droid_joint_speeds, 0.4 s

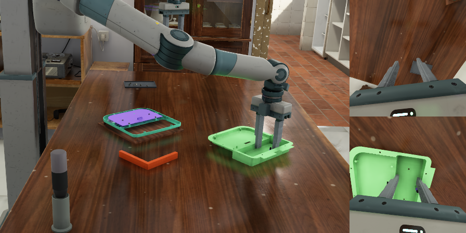R joints 63 29 -68 48 -113 79 -23, 751 -357 18, 0 0 -100, 64 -77 0, 59. L joints 82 65 -86 129 -94 90 3, 460 323 234, 0 -1 -100, -88 -48 1, 60. Torso joints 767. Base. Camera 344 -1870 654, 6 94 -33, 100 -5 4

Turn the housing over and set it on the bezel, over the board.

[0.04, 0.06, 0.00, 0.14, 0.01, 0.08, 0.07, 0.45, -0.07, 0.04, 0.06, -0.05, 0.06, -0.22, -0.16, 0.34, 0.000, 0.000, 0.000, 0.000]
